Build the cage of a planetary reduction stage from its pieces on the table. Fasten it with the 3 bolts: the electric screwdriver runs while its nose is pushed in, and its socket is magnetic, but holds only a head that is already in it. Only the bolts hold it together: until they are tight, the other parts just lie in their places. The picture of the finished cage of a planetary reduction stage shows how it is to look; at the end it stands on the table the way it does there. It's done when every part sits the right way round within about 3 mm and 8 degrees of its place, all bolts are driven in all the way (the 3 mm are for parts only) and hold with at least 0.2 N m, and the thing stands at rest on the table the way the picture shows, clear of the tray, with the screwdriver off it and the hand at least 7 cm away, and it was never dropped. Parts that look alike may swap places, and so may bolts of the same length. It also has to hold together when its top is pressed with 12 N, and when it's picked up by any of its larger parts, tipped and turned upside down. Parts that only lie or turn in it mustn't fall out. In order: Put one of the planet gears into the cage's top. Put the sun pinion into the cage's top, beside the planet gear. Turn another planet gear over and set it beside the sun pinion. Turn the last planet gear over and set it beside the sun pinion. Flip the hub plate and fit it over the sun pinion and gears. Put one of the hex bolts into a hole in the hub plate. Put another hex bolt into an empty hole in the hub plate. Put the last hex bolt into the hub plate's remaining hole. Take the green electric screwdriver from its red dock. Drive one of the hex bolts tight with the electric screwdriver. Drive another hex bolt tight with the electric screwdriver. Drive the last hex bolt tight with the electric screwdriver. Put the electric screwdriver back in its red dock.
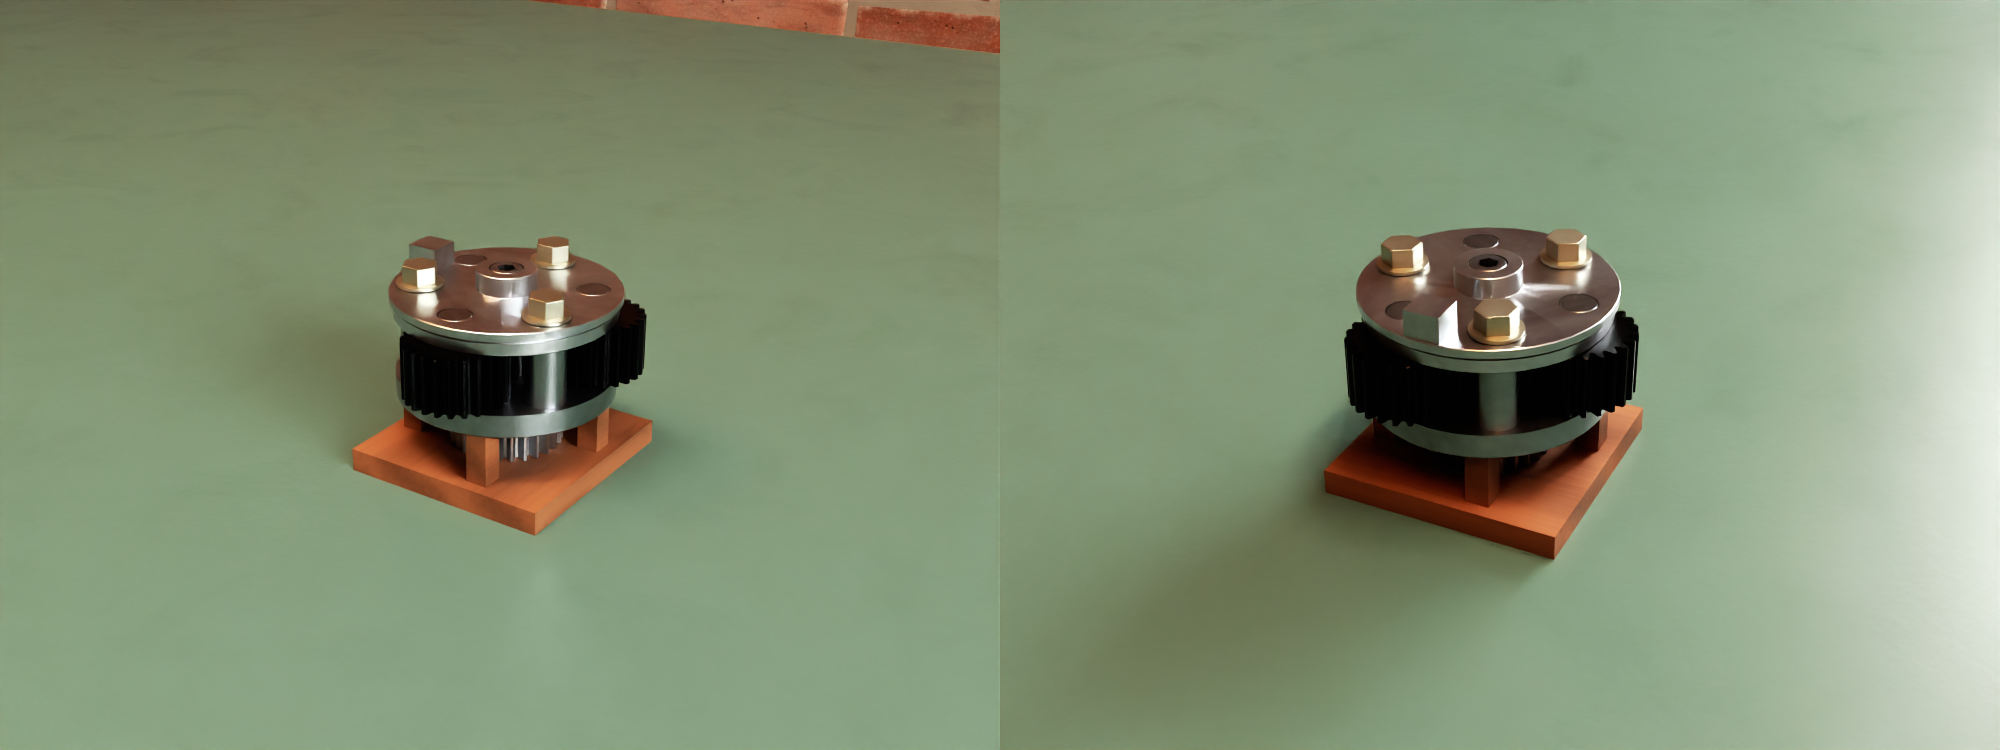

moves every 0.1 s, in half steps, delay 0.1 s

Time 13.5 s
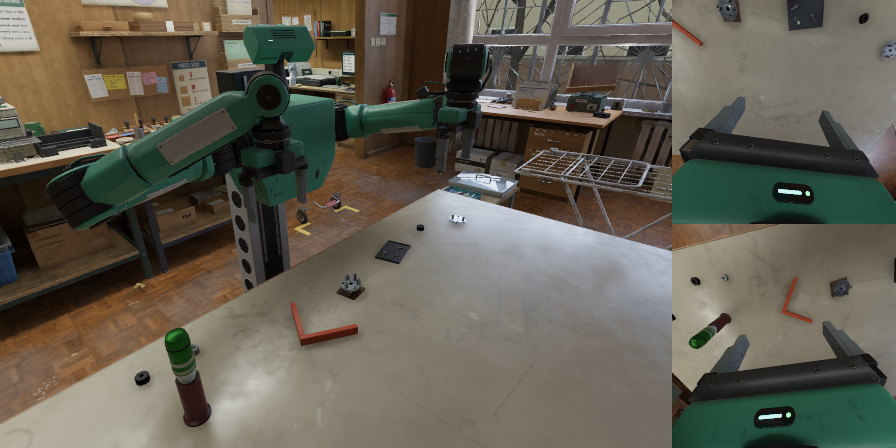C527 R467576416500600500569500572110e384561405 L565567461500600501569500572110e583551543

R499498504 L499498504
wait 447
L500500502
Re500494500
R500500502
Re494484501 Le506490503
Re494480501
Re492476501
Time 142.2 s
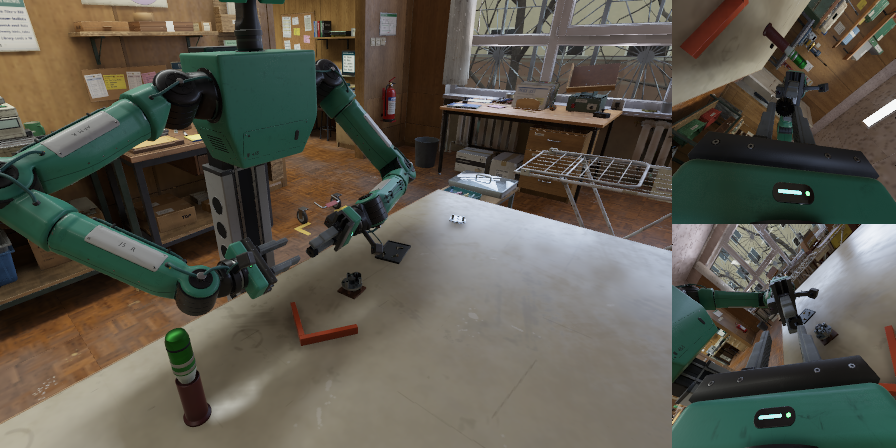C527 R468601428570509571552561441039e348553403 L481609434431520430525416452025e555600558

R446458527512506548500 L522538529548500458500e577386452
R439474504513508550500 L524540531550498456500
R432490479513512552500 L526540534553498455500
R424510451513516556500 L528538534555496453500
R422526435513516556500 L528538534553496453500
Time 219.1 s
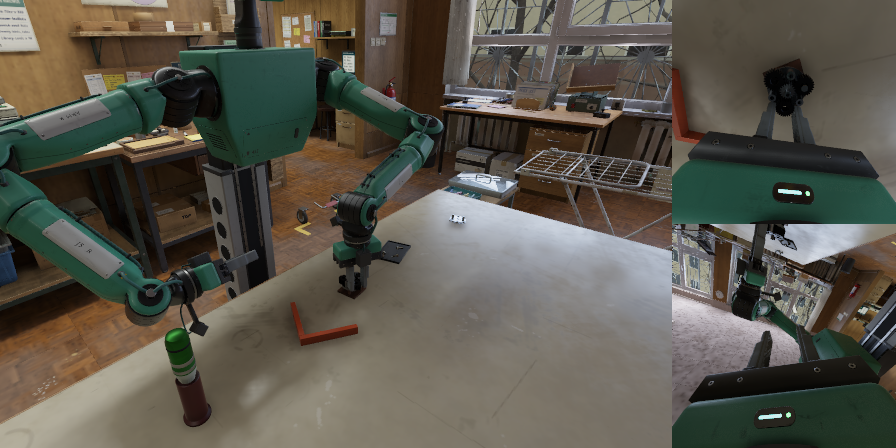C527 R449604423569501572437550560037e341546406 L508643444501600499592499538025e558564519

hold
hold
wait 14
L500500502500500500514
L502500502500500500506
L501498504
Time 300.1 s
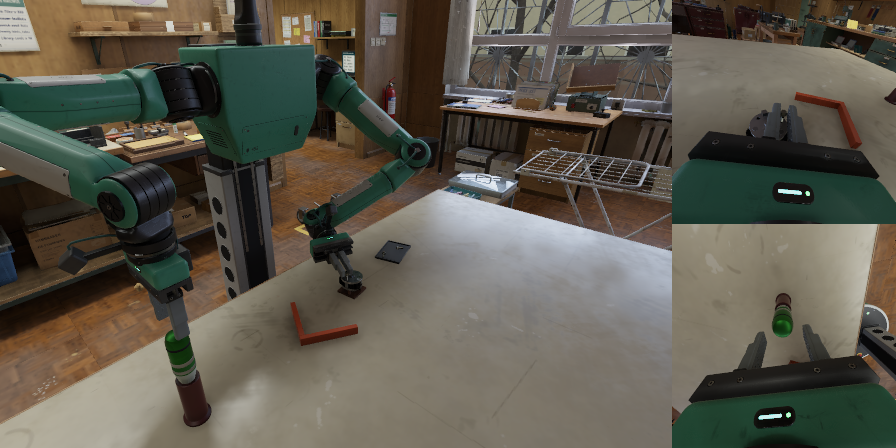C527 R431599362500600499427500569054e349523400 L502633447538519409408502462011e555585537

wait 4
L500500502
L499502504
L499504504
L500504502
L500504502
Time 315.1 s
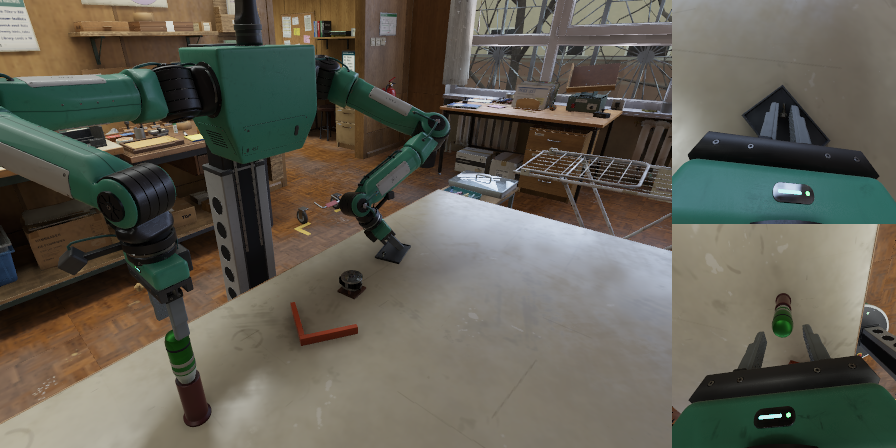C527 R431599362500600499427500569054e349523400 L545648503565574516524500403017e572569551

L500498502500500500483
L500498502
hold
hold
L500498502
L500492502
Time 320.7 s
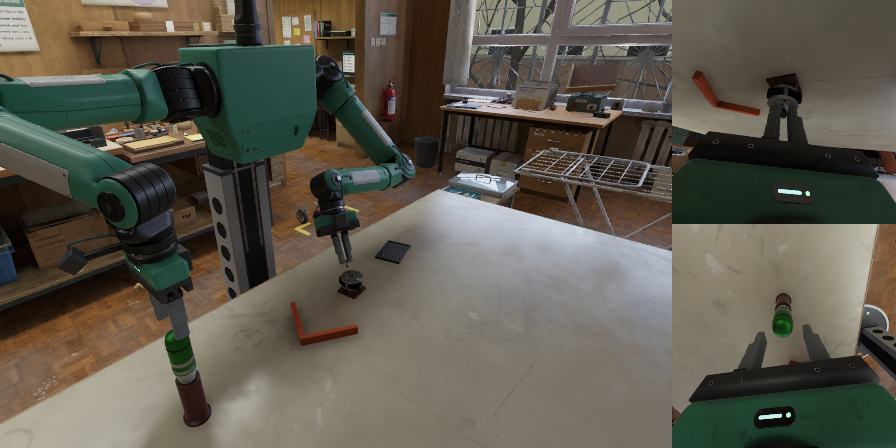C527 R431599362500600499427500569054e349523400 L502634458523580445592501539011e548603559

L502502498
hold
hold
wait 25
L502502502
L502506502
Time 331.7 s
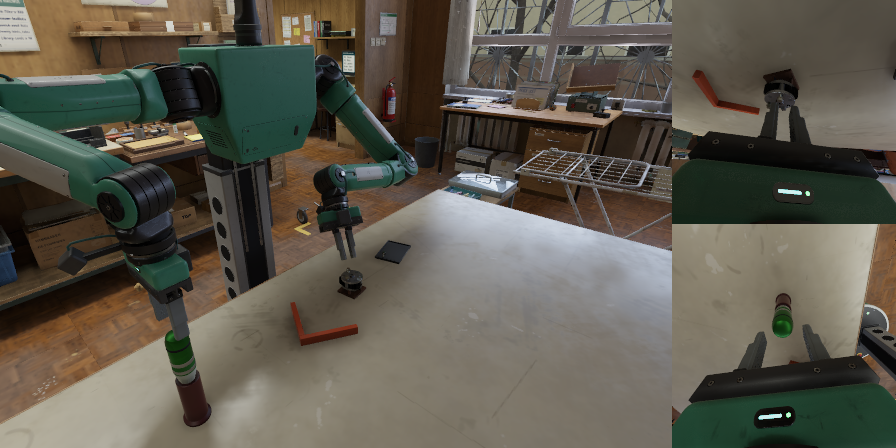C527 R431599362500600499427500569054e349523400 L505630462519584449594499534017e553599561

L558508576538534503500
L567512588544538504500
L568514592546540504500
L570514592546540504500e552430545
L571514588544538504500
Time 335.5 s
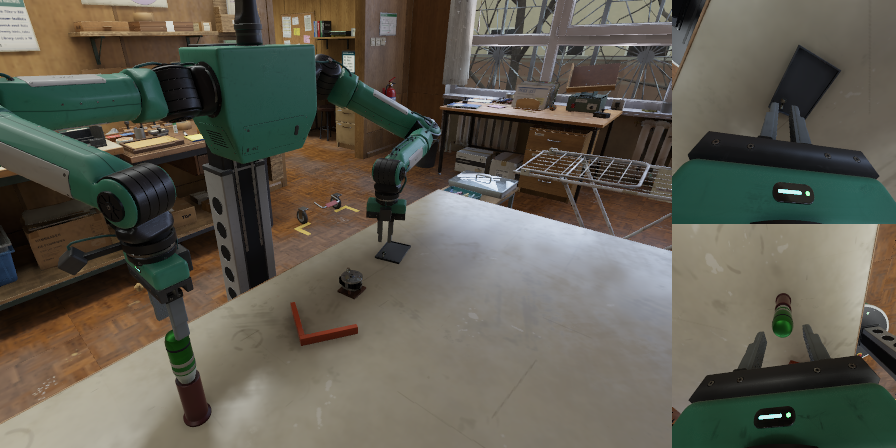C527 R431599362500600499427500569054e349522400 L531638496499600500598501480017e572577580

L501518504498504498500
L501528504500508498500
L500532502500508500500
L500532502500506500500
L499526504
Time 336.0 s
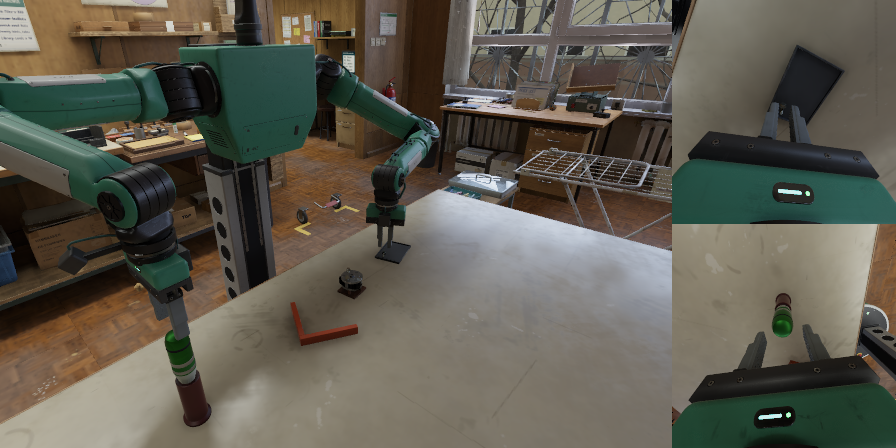C527 R431599362500600499427500569054e349522400 L531645496500600500597500475017e570579580

L497520504
L500512502
L500508500
hold
hold
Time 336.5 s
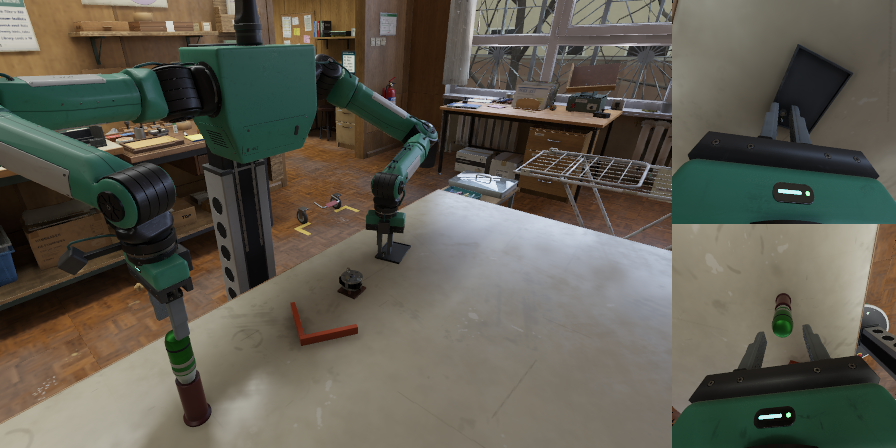C527 R431599362500600499427500569054e349522400 L531649496500600500597500474017e569580580

L500500502498502500483
hold
L500500502500500500500
hold
hold
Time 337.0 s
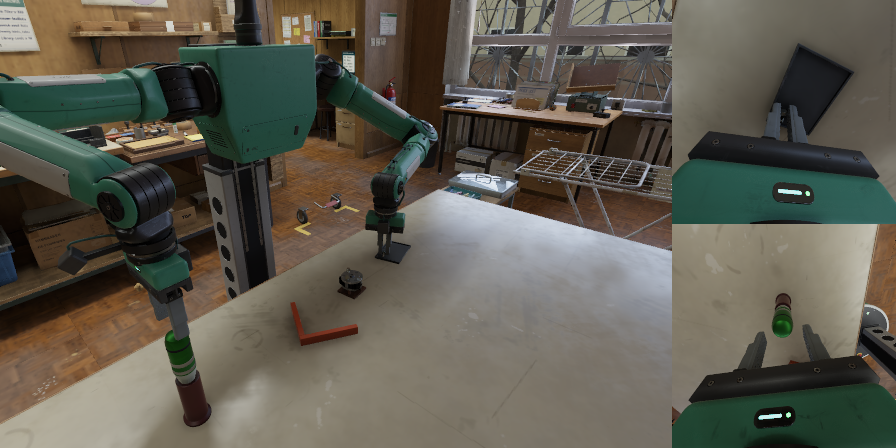C527 R431599362500600499427500569054e349522400 L531649496500600500596500474011e569580580

L502494502
L499486504
L500474502
L500466502
L502470502
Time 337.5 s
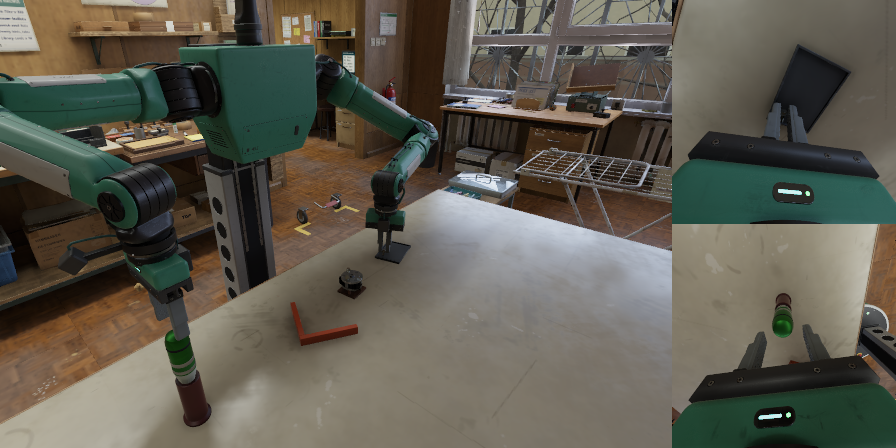C527 R431599362500600499427500569054e349522400 L531645496500600500597500474011e570579580

L500478502
L500488502
hold
hold
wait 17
L500494502
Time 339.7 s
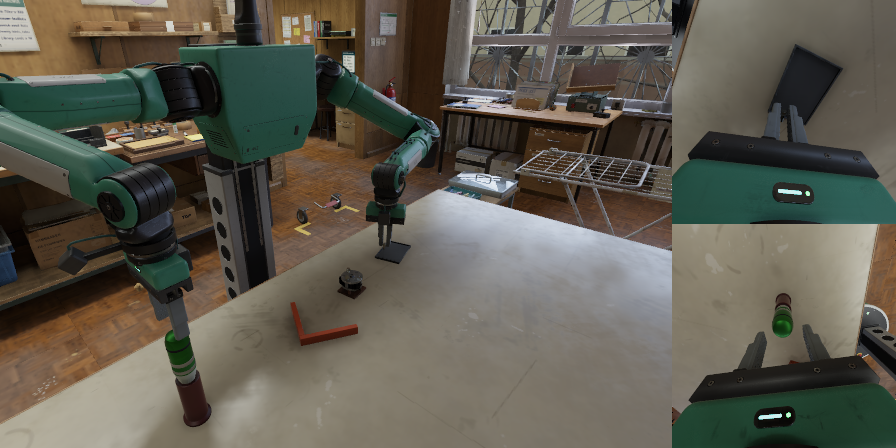C527 R431599362500600499427500569054e349522400 L531641496500600500597500474011e571578580

L500490500500498502500
L499484496499490506500
L497482492498480512500
L496482485499468520500e502500502
L497486479498458528500
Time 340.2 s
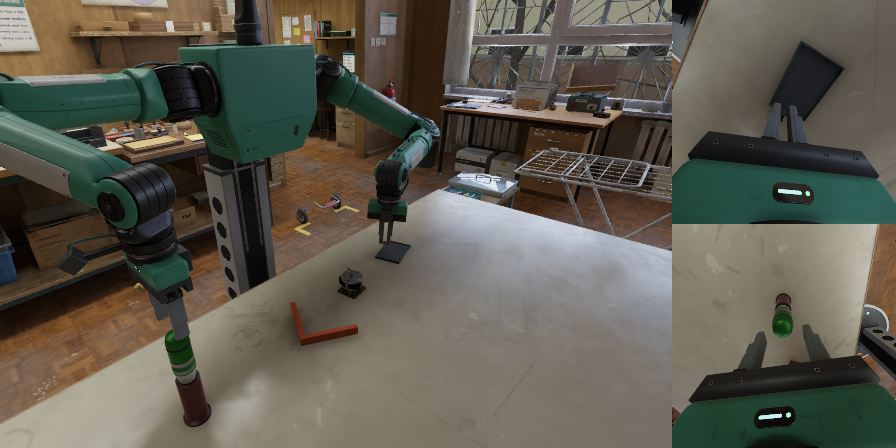C527 R431599362500600499427500569054e349522400 L531638494494600499598506483011e571577580

L497488475500450532500
L498490473499448534500
L498490469499448534500
L498490469501446536500
L498490469505448537500
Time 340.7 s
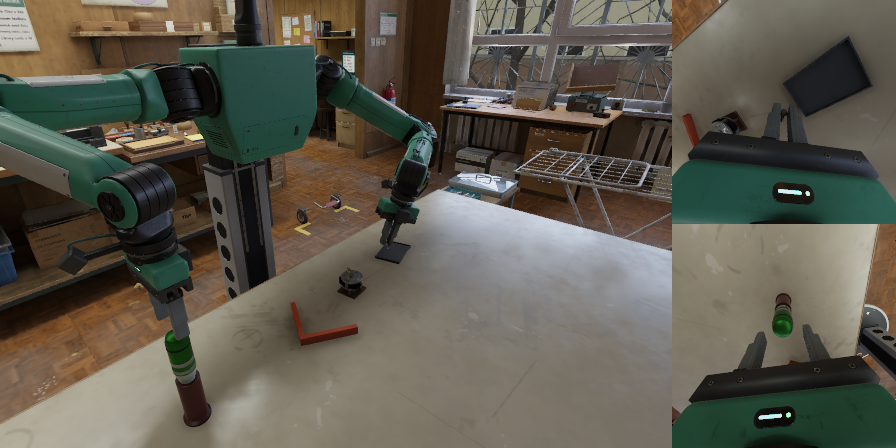C527 R431599362500600499427500569054e349523400 L530635486465593489587537532011e569581583

L500490470507450537500
L500488470513454540500
L500488472518454543500
L498488471520456543500
L498488469518458543500e489516488
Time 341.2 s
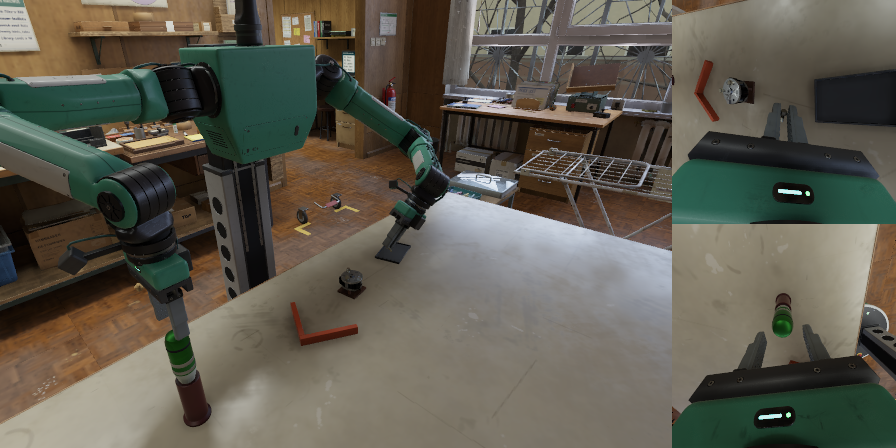C527 R431599362500600499427500569054e349523400 L530633478442579481553554566011e566585583

L498488469520458543500
L500488470524460546500
L498488469526464546500
L500488472528468544500
L500488472532472547500
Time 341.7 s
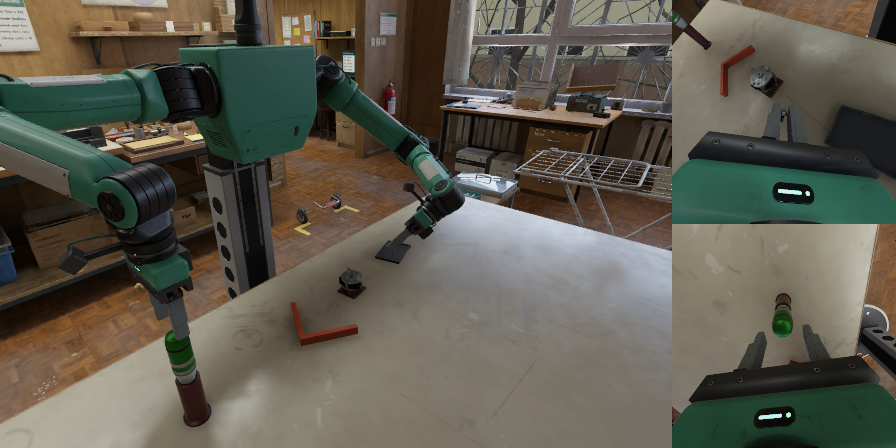C527 R431599362500600499427500569054e348523400 L530630470423557471503549587011e563590579

L501488474534476549500
L502486472532478549500
L499486474532478545500
L493490475529480540500
L487498476522484533500
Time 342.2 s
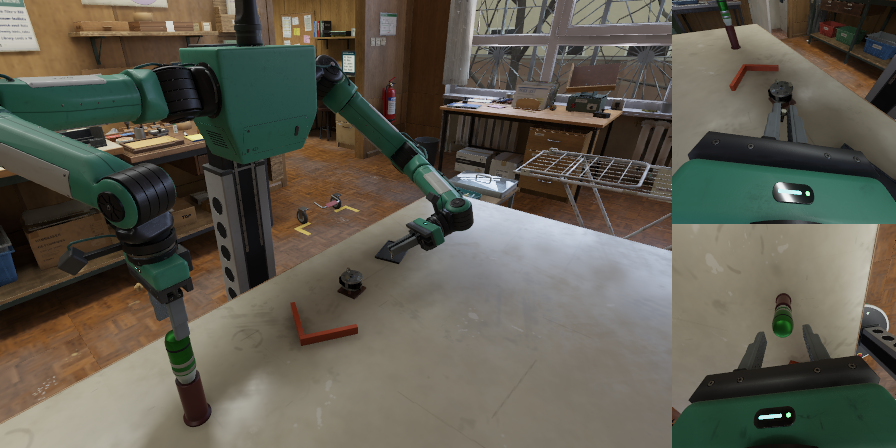C527 R431599362500600499427500569054e348523400 L530627461410528466468512594011e557596570

L483506479515490522500
L478512485509494511500
L481512489
L484510496
hold
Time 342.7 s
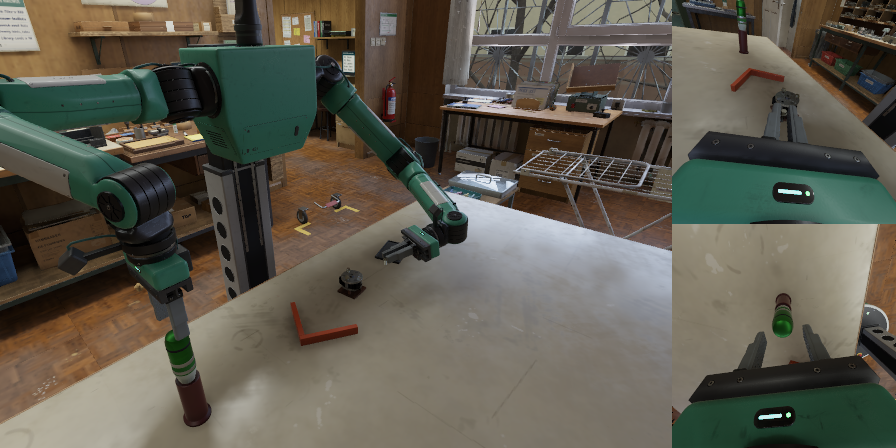C527 R431599362500600499427500569054e348523400 L526629457409520463462501593011e554600567

L498500502
L500498502
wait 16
L494498501
L486500498
L471500492500500502500e495502491
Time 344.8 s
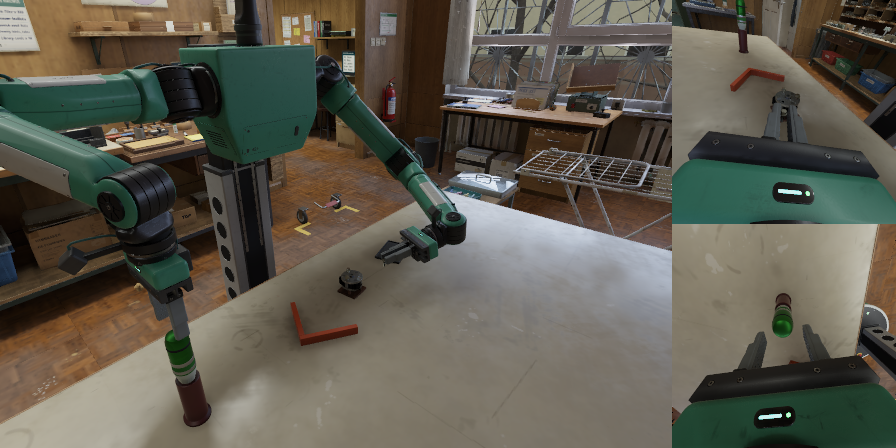C527 R431599362500600499427500569054e348523400 L525630457410521463462501592011e553600567

L457500486
L450500483
L452502485
L457504488
L463504489
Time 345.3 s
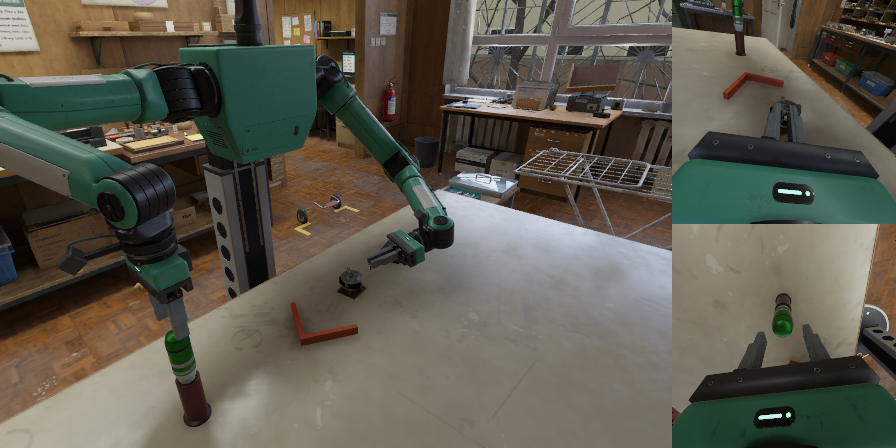C527 R431599362500600499427500569054e348523400 L514630452409520463462501593011e550603564

L475504493
L486502498
hold
hold
hold
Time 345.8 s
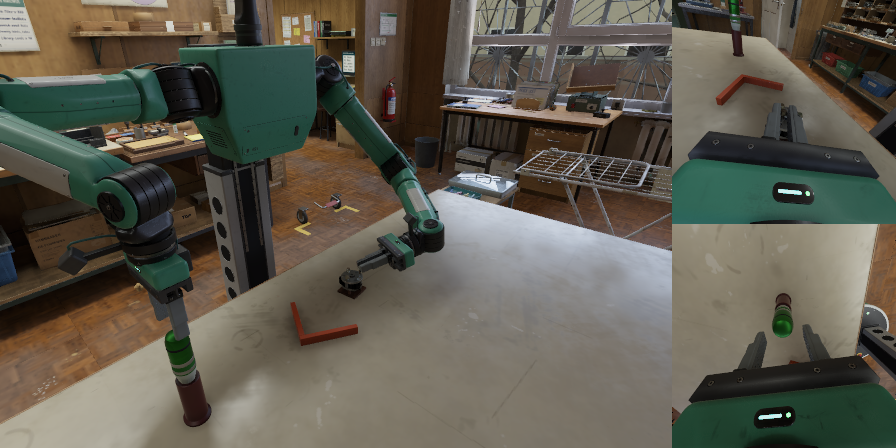C527 R431599362500600499427500569054e349523400 L509632451409520463462501592011e548604563

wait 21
L500500502
L500504502498500500500
L498506500
L498506500
L500506502
L499506504
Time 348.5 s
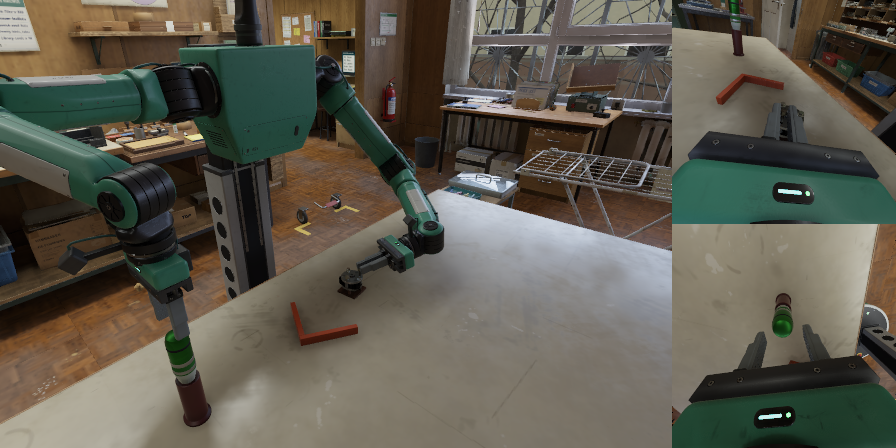C527 R431599362500600499427500569054e349523400 L509633450409520462462502592011e548604562

L500504502
hold
hold
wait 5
L499500504
L499504504
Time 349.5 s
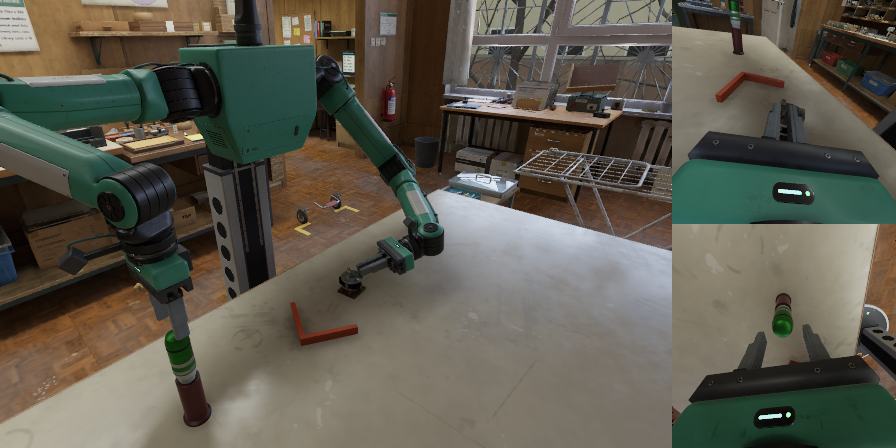C527 R431599362500600499427500569054e349523400 L509634450409520462462502592011e547604562

L500506502
L500506502
L502506502
hold
L500500502
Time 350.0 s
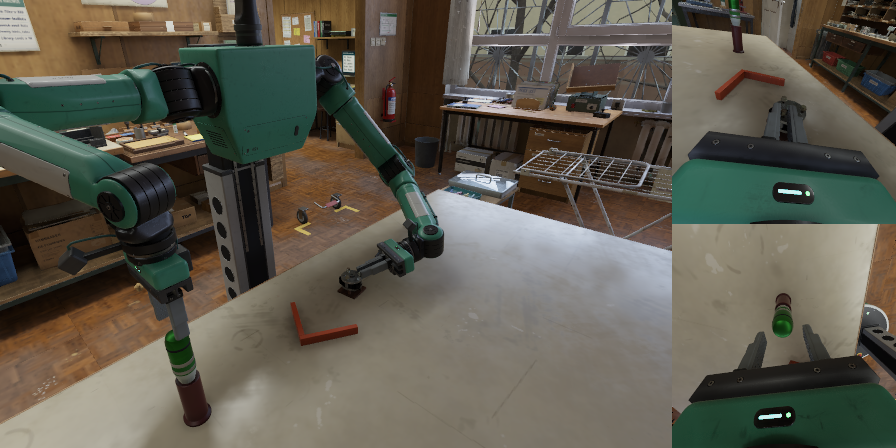C527 R431599362500600499427500569054e349523400 L509636450409520462462502592011e547605562

L500498502498498500500
hold
hold
hold
L500498502500500500515
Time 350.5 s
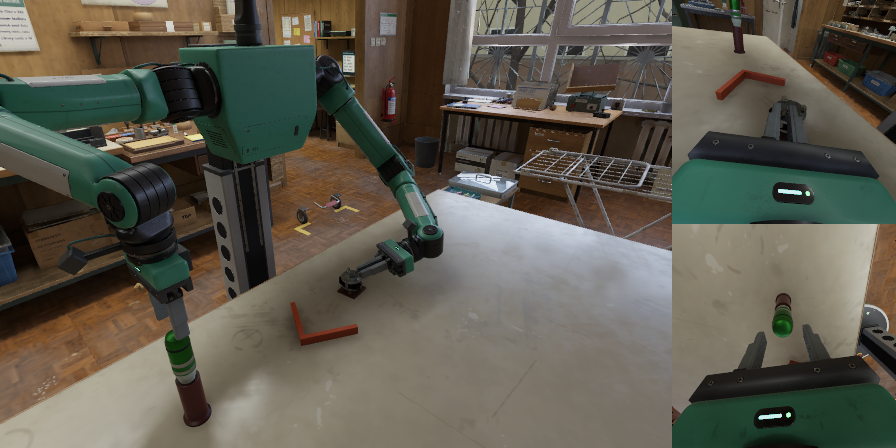C527 R431599362500600499427500569054e349523400 L509636450410519462461502592011e547605562

L500498502500500500506
hold
hold
L501496504
L503490504
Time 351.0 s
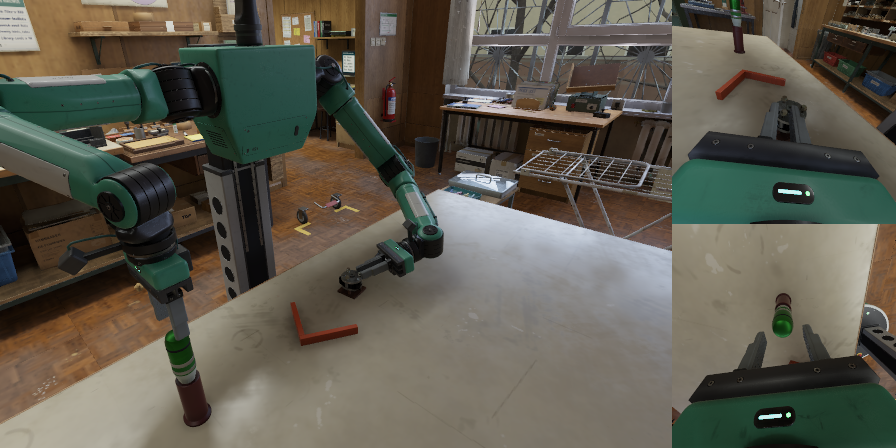C527 R431599362500600499427500569054e349523400 L509636450410519462461502592017e547605562

L505484505
L507482505
L505484505
hold
hold
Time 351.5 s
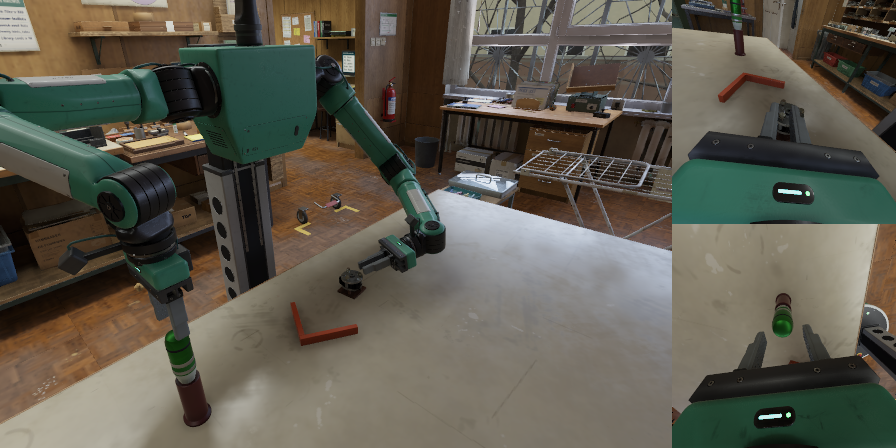C527 R431599362500600499427500569054e349523400 L510633451410519462461502592017e548604563

hold
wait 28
L500498502500500500540
L499498504500496500540
L497500506500488500540
L493500509500474500527
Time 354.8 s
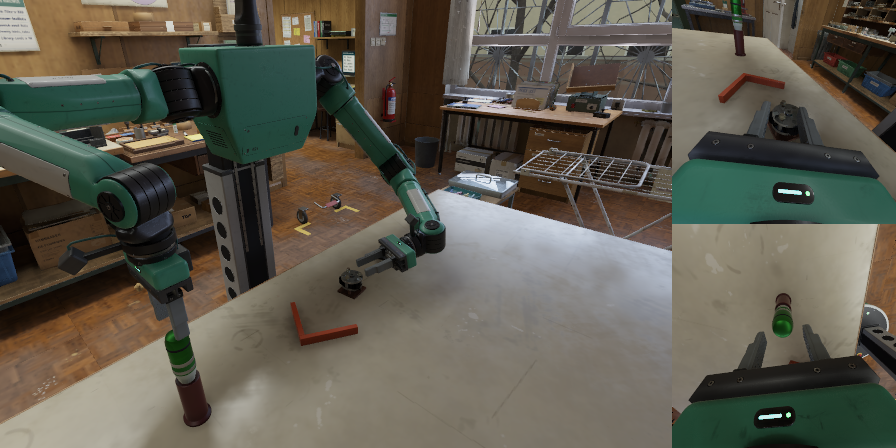C527 R431599362500600499427500569054e349523400 L510633451410519461460502592051e548604564

L488500513502460502500e490518577
L486498514502450502500
L488498515502448502500
L490496513500458502500
L495498509500472502500
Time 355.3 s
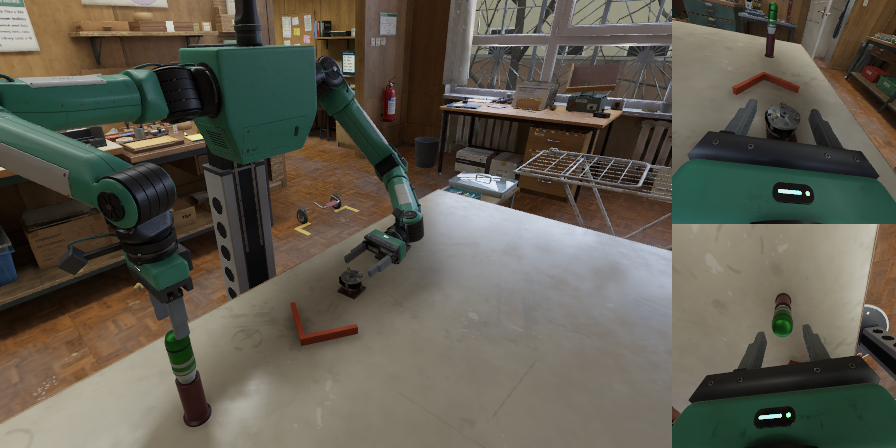C527 R431599362500600499427500569054e348523400 L507633454431520430428500570078e543609586

L499498506500486500500
L499498504500494500500
hold
hold
hold
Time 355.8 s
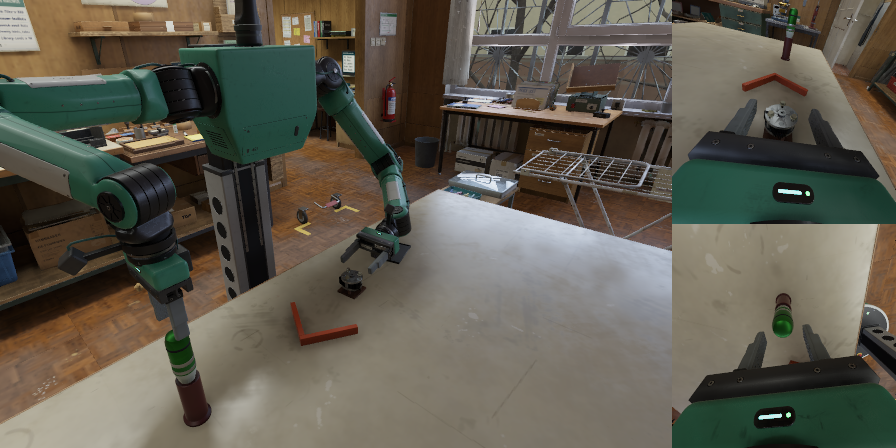C527 R431599362500600499427500569054e349523400 L507633454438519424422500563078e543609589

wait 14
L500500502
L498502498
L495506493
L489512490
L485516488
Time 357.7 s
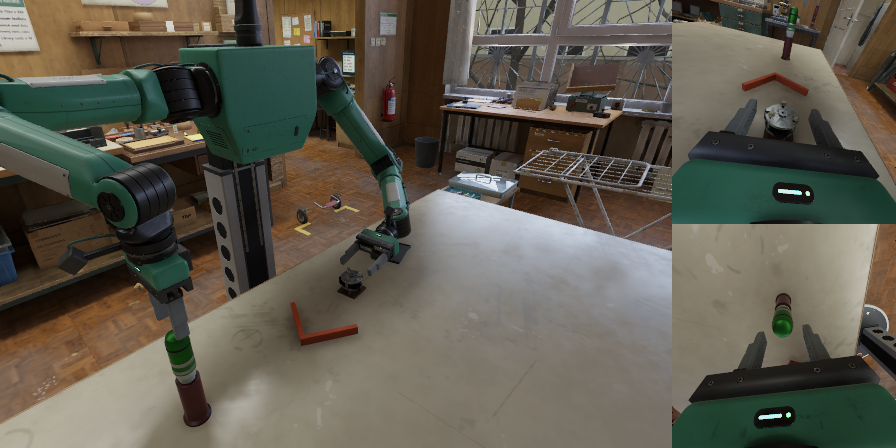C527 R431599362500600499427500569054e349523400 L506634453438519424422500563078e542610588

L485516488
L489512490
L493508495
hold
hold
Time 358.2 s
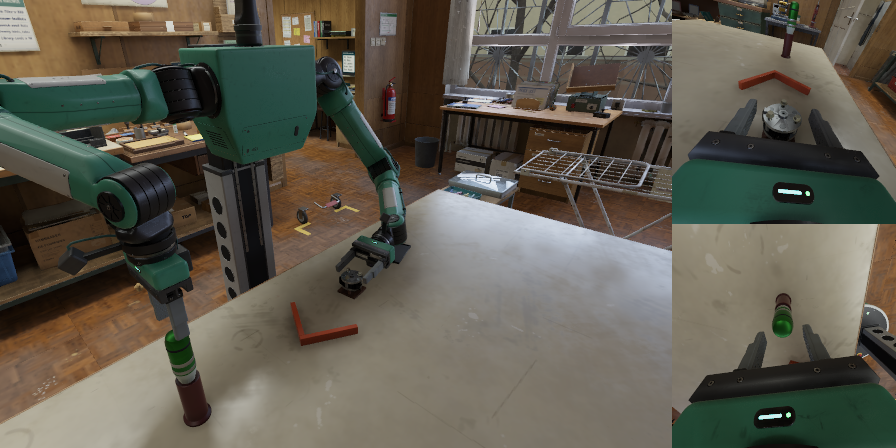C527 R431599362500600499427500569054e349523400 L504638450438519424422500563078e539612585

L502498502500500500460
L500500502500500500460
L500500502500500500460
L500498502498500500490
L500498502498500500490
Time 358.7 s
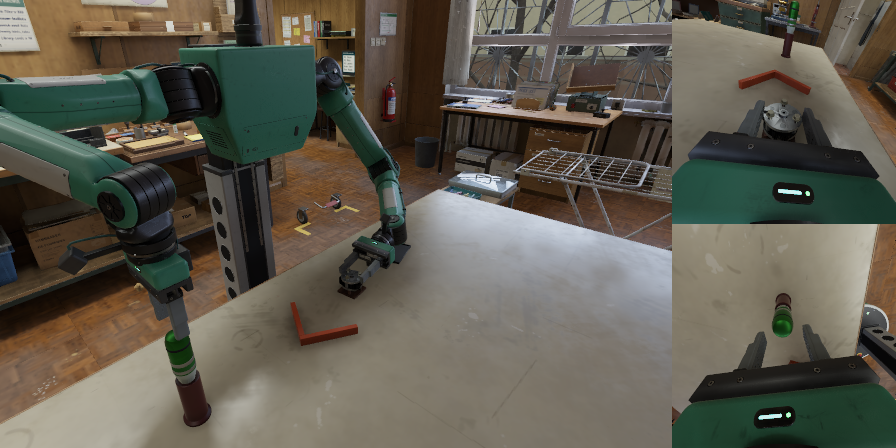C527 R431599362500600499427500569054e349523400 L504638450438519424422500563056e539612585

L500498502500500500490
hold
hold
hold
hold
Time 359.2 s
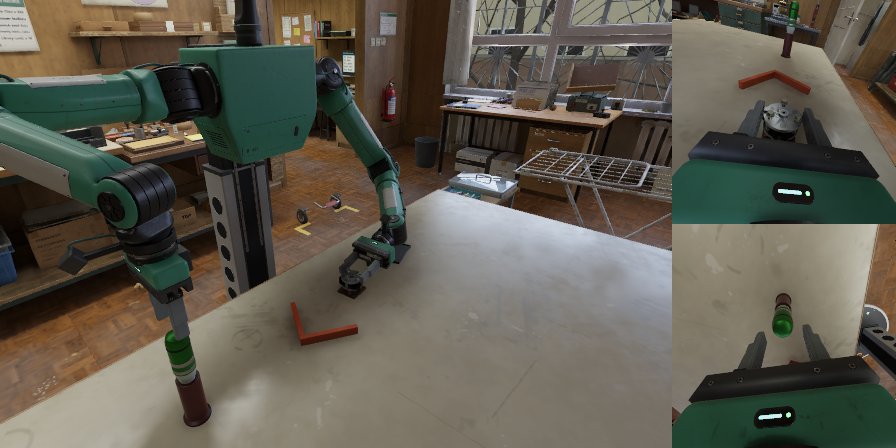C527 R431599362500600499427500569054e349523400 L504638450438519424422500563056e539612585

hold
hold
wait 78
R500504502
R500514500
R500528500
